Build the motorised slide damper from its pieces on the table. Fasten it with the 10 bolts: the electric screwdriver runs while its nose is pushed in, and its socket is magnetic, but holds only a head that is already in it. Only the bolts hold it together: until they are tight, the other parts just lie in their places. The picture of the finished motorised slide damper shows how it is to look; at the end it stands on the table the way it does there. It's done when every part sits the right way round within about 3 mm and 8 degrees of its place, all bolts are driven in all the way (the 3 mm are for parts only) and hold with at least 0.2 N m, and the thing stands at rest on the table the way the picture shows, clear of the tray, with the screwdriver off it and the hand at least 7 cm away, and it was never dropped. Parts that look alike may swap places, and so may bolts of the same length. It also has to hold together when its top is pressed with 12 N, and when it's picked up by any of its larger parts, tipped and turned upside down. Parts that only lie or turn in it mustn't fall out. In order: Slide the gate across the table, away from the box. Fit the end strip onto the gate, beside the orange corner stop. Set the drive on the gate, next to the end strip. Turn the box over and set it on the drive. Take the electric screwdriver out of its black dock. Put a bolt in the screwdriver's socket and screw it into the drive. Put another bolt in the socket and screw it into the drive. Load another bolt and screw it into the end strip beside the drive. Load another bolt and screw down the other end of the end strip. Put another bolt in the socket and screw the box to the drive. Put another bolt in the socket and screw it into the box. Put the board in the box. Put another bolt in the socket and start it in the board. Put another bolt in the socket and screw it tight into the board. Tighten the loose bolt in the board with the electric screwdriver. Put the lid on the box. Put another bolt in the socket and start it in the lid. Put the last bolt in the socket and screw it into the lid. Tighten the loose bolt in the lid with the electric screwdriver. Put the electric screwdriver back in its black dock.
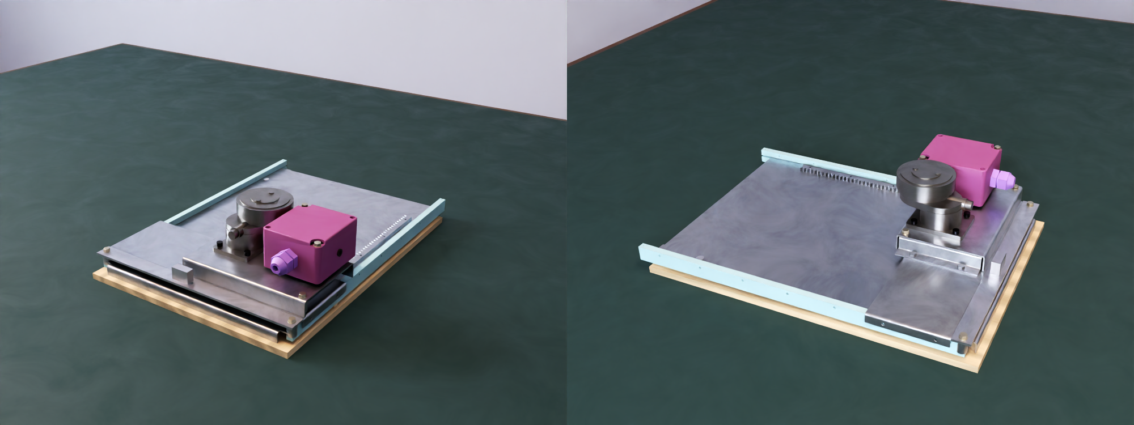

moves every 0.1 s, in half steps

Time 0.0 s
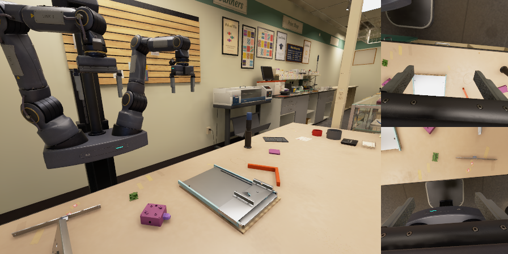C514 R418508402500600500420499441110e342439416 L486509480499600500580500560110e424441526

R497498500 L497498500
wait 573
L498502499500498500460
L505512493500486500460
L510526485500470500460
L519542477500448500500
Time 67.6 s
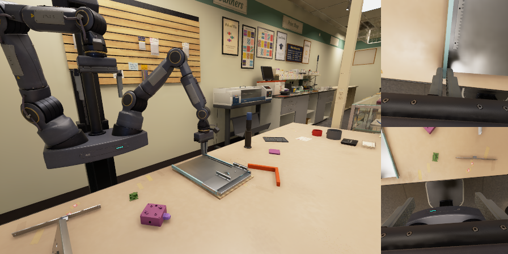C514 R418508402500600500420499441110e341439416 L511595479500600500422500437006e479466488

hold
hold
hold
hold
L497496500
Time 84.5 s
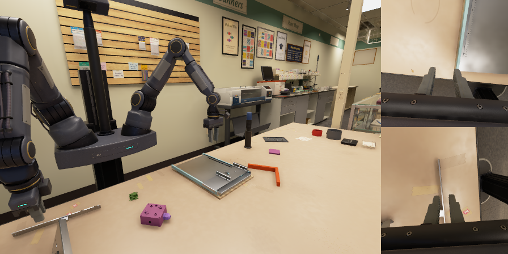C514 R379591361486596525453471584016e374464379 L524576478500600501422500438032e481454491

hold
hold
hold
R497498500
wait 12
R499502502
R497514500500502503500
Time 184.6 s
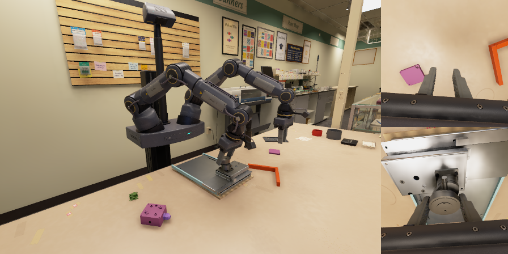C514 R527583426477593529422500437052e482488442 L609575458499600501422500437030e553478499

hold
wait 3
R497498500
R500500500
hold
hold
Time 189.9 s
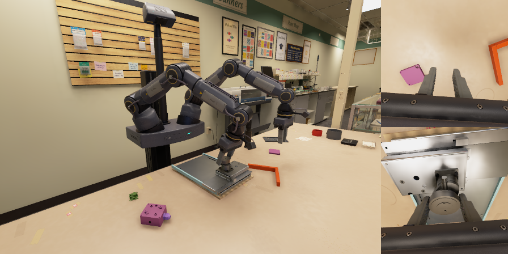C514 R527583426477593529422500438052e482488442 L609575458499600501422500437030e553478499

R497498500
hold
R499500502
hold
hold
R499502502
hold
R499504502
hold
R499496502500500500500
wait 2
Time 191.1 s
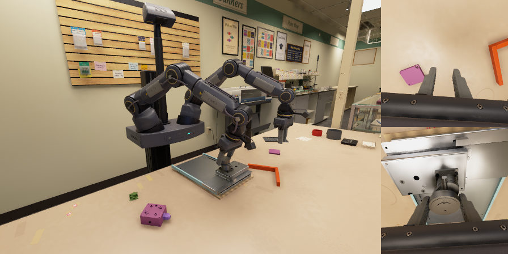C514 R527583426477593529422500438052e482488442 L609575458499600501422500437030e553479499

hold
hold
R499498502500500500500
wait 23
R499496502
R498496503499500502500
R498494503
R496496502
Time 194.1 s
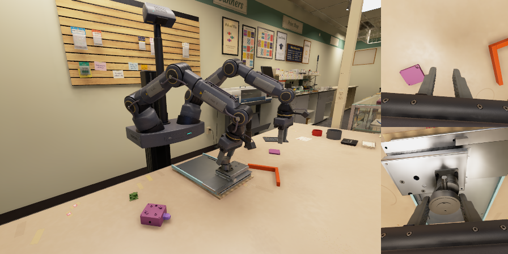C514 R527583426476593529422499438052e482488442 L609575458499600501422500437030e553478499

hold
R497498500
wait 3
R498498499
hold
hold
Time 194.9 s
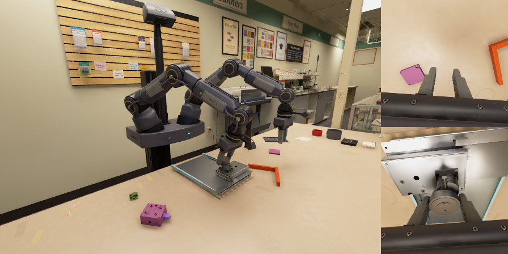C514 R527583426477593529422500438052e482488442 L609575458499600501422500437030e553478499

R499500502
hold
R499502502
R499504502
R499506502
R499496502500500500500
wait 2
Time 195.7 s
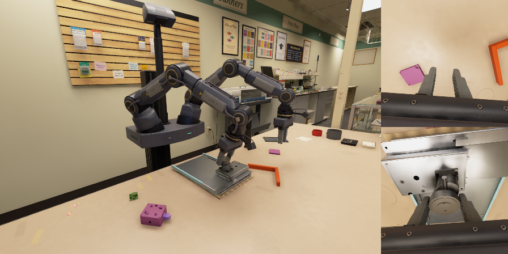C514 R527583426477593530422500438052e482488442 L609575458499600501422500437030e553479499

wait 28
R499494502
hold
R499496502500500500500
hold
R497498500
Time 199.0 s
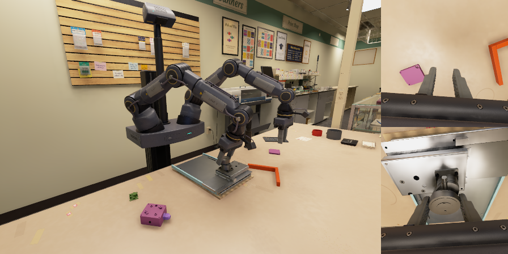C514 R527583426476593529422500438052e482488442 L609575458499600501422500437030e553478499

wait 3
R497498500
hold
R498498503
R498500503
hold
R499502502499500502500
hold
R499504502
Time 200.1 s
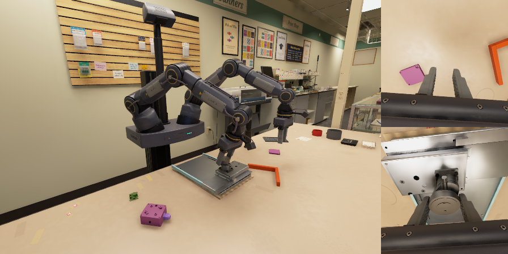C514 R527583426477593529422501438052e482488442 L609575458499600501422500437030e553478499

R499496502500500500500
hold
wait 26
R499496502500500500500
hold
R499494502
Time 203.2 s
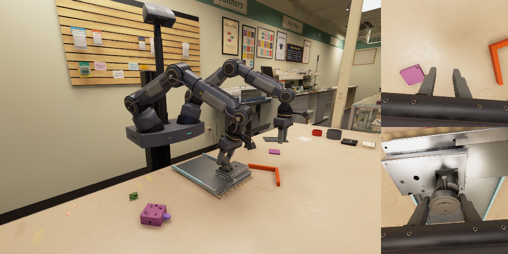C514 R527583426476593529422500438052e482488442 L609575458499600501422500437030e553478499

hold
R497496500
R497498500
hold
R496498499
hold
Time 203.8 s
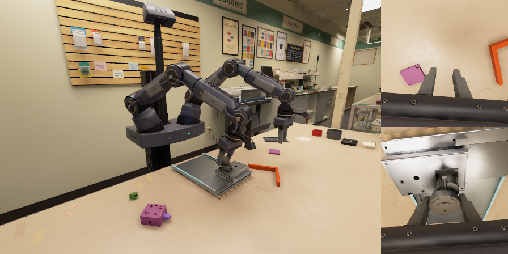C514 R527583426477593529422500438052e482488442 L609575458499600501422500437030e553478499

hold
R499498502
hold
R499498502
R499498502
R498500503
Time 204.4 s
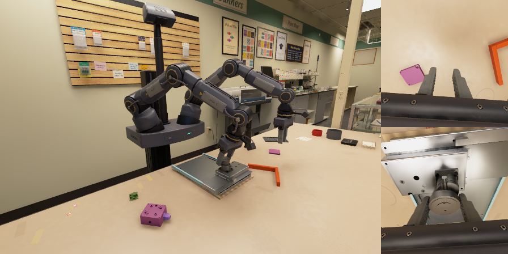C514 R527583426477593529422500438052e482488442 L609575458499600501422500437030e553478499

R496500502
R496500502500500500500
hold
R498500503
hold
hold
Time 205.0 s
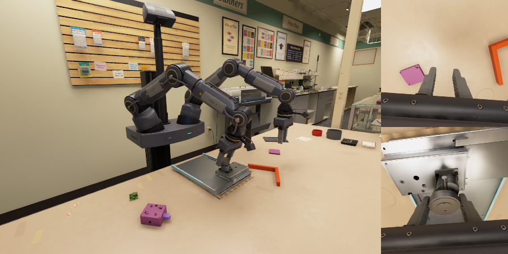C514 R527584426477593529421500438052e482488442 L609575458499600501422500437030e553478499

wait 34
R500496503500498500500
R500494503
hold
R499496502
hold
R499498502
hold
hold
R500498503
hold
hold
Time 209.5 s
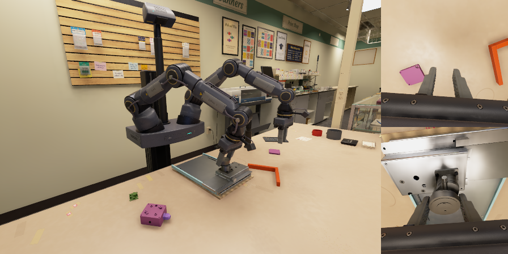C514 R527584426477593529422500438052e482489442 L609575458499600501422500437030e553478499

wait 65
R499500504500500500520
hold
hold
hold
R499500502500498500500
hold
R496494499
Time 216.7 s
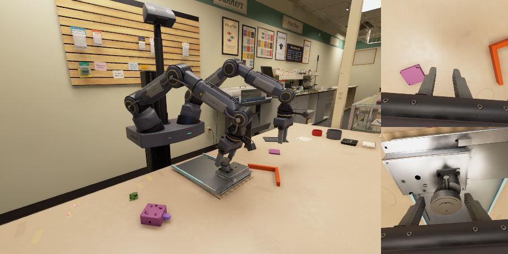C514 R528584426477593529422500437072e482489442 L609575458499600501422500437030e553478499

R496482499
R497468500
R496458499
R496460499
R497466500
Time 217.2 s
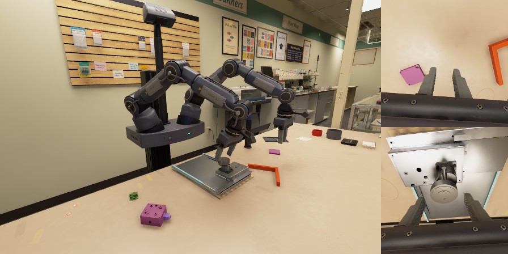C514 R527577426477593529422500437072e480484443 L609575458499600501422500437030e553478499

R500478500
hold
hold
hold
R497498500
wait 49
R497498500500502500510
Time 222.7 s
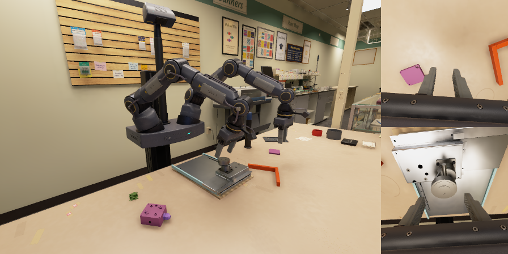C514 R527574426476593529422500437072e480483443 L609575458499600501422500437030e553478499

R494500488498510499500
R490500473497522498500
R484502450494538498500
R481504427492554497500
R472504411491566496500
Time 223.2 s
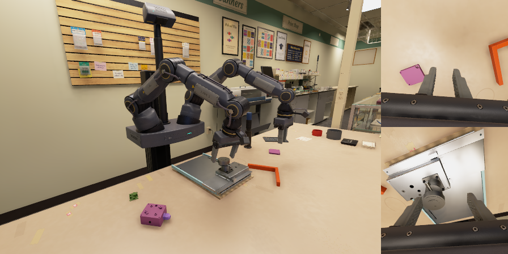C514 R524575414488594530406499465082e476483439 L609575458499600501422500437030e553478499

R467504408490570497500
R462502409488572499500
R458500414488572499500
R449498417487574501500
R443494425488574503500
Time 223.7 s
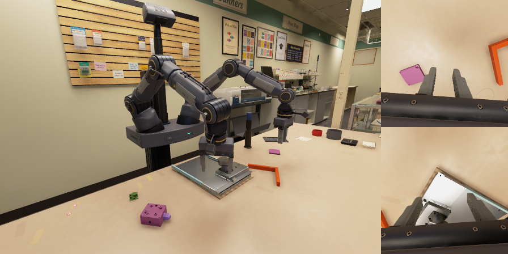C514 R513576390506597522405499531082e466481431 L609575458499600501422500437030e553478499

R434496431489576505500
R426498435489576505500
R419500442490574507500
R414500448490574510500
R407504458493576510500
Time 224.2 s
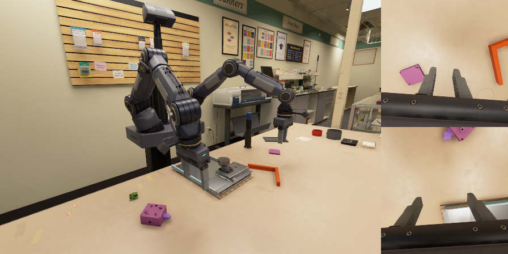C514 R493576375509599507447499585082e459476430 L609575458499600501422500437030e553478499

R401510466493576510500
R400518475495572511500
R401524481496568512500
R403526485499566512500
R412524489500558510500
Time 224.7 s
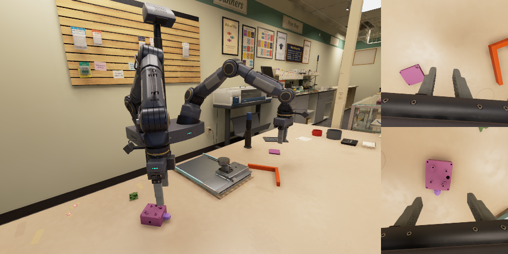C514 R468581368502600501508499600082e456474430 L609575458499600501422500437030e553478499

R441524493500540507500
R469526495499522504500
R491518499
hold
hold
hold
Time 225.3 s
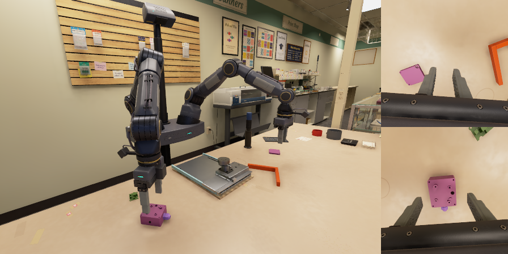C514 R462586367499600500522500598082e456477427 L609575458499600501422500437030e553478499

R499498502
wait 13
R499500502
R500512497
R500526493
R502536494498500499500
R501538498
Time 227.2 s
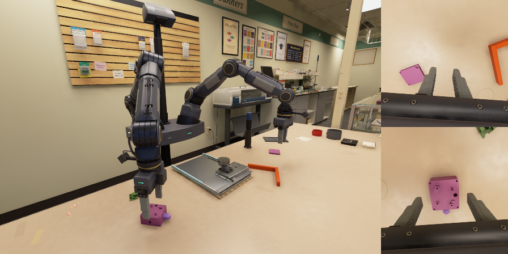C514 R462591366499600500522500598082e457481425 L609575458499600501422500437030e553478499

R502532501
R499522502
R500510500
hold
hold
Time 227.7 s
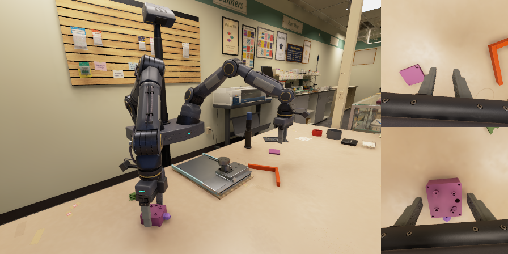C514 R462596366499600500522500598082e457484424 L609575458499600501422500437030e553478499

R499498502500500500460
R499498502500500500460
R499498502500500500460
R499498502500500500460
R499498502500500500460
R499498502500500500490
R499498502500500500490
R499498502500500500490
hold
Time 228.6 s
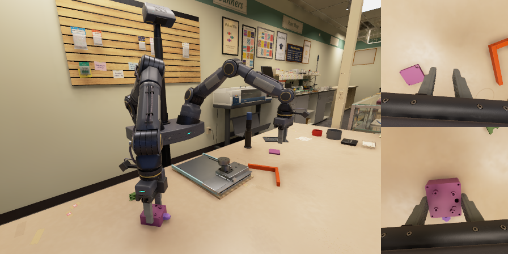C514 R462596366499600500522500598057e457484424 L609575458499600501422500437030e553478499

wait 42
R499494502 L496498502497500500540
R498476503 L484492498493504503540
R498456506500502500500 L469482492485508507540
R505434513507506497500 L449472486476514510540
R513428529519510494500 L434468482469518512540
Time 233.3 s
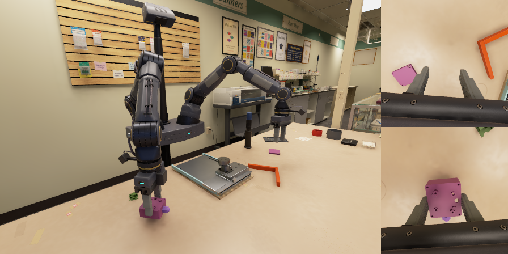C514 R462588367500600502523498597057e456479426 L603572456495599491419491442062e553473504

R529430545531518490500 L421460480462520515527
R542438562539524486500 L415456481461522516500
R546442567545526485500 L415456481460522518500
R546438567546528484500 L414458480458522517500
R546440570545528485500 L416460480458522517500
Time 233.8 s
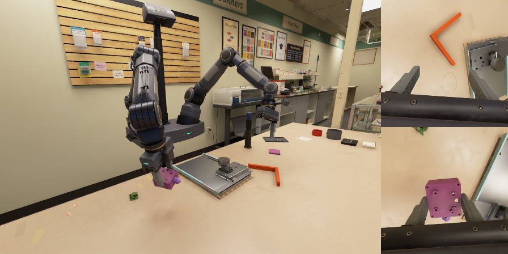C514 R472572382514593533540464584057e452474427 L581562450477589460413463467089e554461521

R549438572546528484500 L415460478460522518500
R549440569548526485500 L418458481460522518500
R547438565548528485500 L414456483458524517500
R546440563546528484500 L418456483458524517500
R545440561546528484500 L418456483460522518500
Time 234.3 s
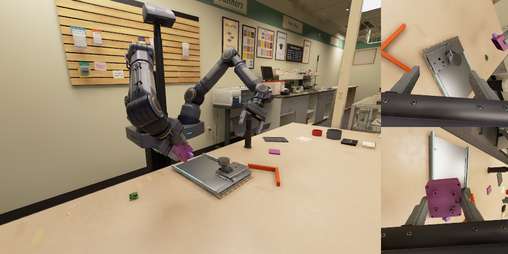C514 R485556399538570561551430550057e447472427 L560551445455565439417444502089e559461533

R548438564548528485500 L415454481460522518500
R549434562545526485500e491484509 L414456483461522516500
R550434560545526485500 L413456484460522518500e535536510
R550434558545528485500 L416454487458524517500
R546438555545528485500 L419452489458522517500
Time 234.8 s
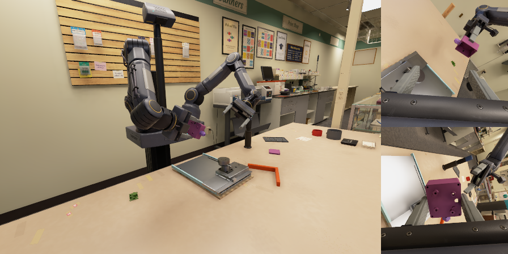C514 R498539415561536570547412504057e444467430 L538539440434532432431440539089e566468537

R544436551543528484500 L418450491461522516500
R541440546542526486500 L425456491464520516500
R535446540537522487500 L437464492468518514500
R525460530527516490500 L455474497476512510500
R514474522519510494500 L470482501484508506500
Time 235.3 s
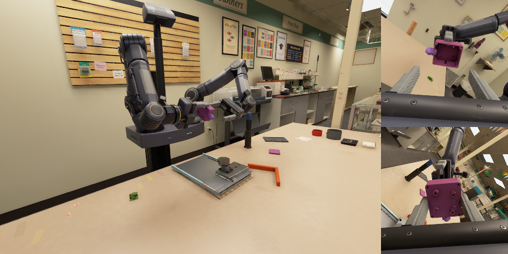C514 R509525426578504562533413464057e440462433 L520529437421503439447448567089e572477534

R505486513510506497500 L484492501
R501494506
hold
hold
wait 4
L496498502499500502500
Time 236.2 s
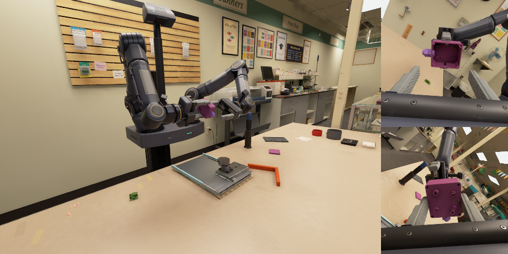C514 R510524427580501560531414460057e439461433 L519528437420500440448450569089e573478533

hold
hold
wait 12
L497500500
L486498492
L474498484
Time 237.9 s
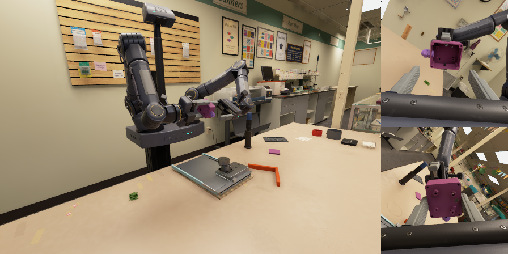C514 R510524427580501560531414460057e439461433 L517528436420499440449450570089e573479532

L470498481
L471498482
L474498484
L477498488
L481498489
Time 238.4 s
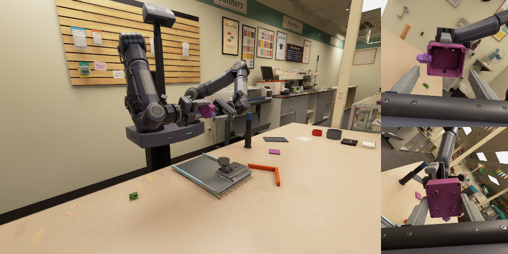C514 R510524427580501560531414460057e439461433 L510528431420499440449450570089e572480528

L483498493
L491498496
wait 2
L499500502500500500460
L499500502500500500460
L499498502500500500460
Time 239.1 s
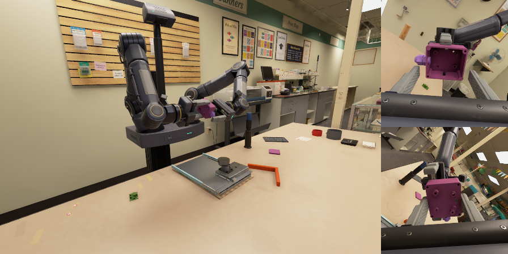C514 R510524427580501560531414460057e439461433 L509528430420499440449450569089e572481526

hold
L499498502500500500460
L498500503500500500460
L498500503500500500490
L499498502500500500490
L499498502500500500490
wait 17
R499498502500500500525
hold
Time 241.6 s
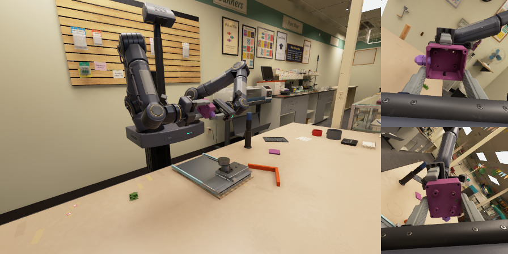C514 R509524427580501560531414460057e439461433 L509528430420499440449449569065e572481526

hold
hold
hold
R499500502
R497500500
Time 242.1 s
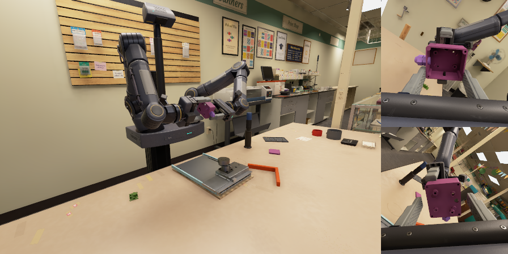C514 R509524427580501560531414460082e439461433 L509528430420499440449449569065e572481526

R486502492
R472502485
R455502477498498499500
R444502472493494500500
R442508478483488500500
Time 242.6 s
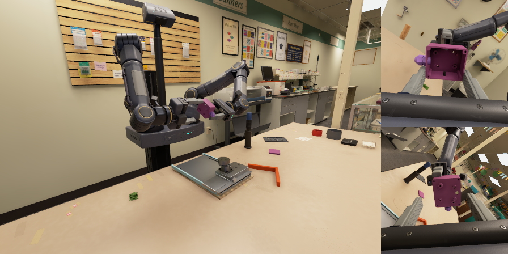C514 R500525421578503562532413464082e436462431 L509528430420499440449449569065e572481526

R445514488473480500500 L499500502501502498500
R452520498467474501500 L503508502503502492500
R458522504463470500500e513500502 L510516503506504485500
R459524505460468501500 L519528504511506474500
R459526505459468503500 L527536507514510466500
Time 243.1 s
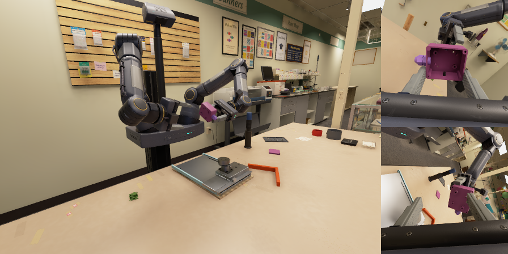C514 R488530421561525575537407501082e436462431 L511532431419514444445452568065e569477525

R457524501459468503500 L530542507516510460500
R456522500459468503500 L533546506517512456500
R455522497462468502500 L534546504517512456500
R455524497462468502500 L534546504519512457500
R457526499459468503500 L535548503519510457500
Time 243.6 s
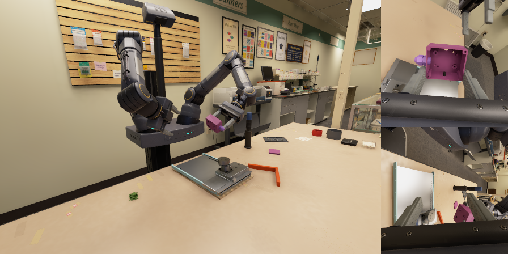C514 R476537420538554575532416544082e436458435 L520545432426552458436465568065e560467520

R460526498459468503500 L535548503517510456500
R462524498460468501500 L535548506518512454500
R462522495460470501500 L539546508519512457500
R459520495459468503500 L540546509519512457500
R457520494459468503500 L539544511517510456500
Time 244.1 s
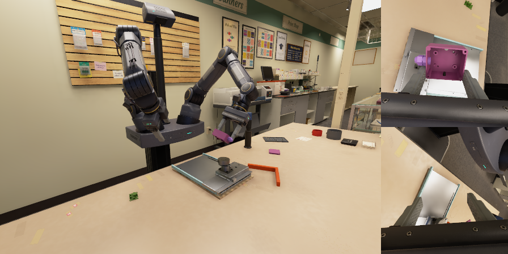C514 R466543418517579558515439578082e434452443 L531558433449583476432479571065e549463511

R457520494460468501500 L539542511518510454500
R457518494460470501500 L542540510517512456500
R461518492459470503500 L541540507517512456500
R461518492459468503500 L540542506517512456500
R461518492460470501500 L538540505517510458500
